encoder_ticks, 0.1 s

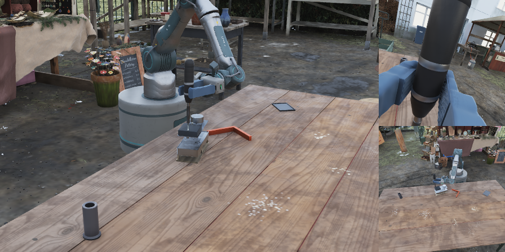R joints 25 35 109 -96 84 -35, 430 -459 262, -29 -96 -2, -96 29 1, 30. Torso joints 77. Base. Camera 1213 -1797 703, -46 82 -34, 87 49 1
2336,2452,3286,957,3007,1646,30,77,0,0,2048

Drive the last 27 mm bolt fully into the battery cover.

2336,2451,3285,957,3007,1644,0,77,0,0,2048
